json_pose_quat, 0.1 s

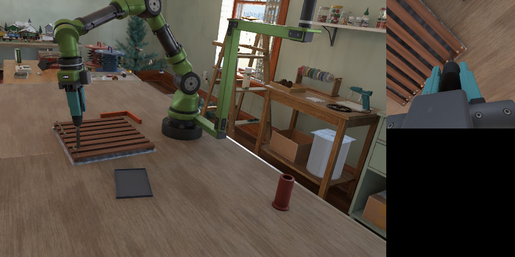R 426 120 165, -11 6 -99, 51 86 -1, 31. Camera 584 1042 476, -49 -80 -36, -87 48 11
{"arm": {"position": [0.426, 0.120, 0.165], "rotation": [0.060, -0.262, -0.963, -0.014], "gripper": 0.031}}

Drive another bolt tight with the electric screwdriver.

{"arm": {"position": [0.426, 0.120, 0.166], "gripper": 0.000}}
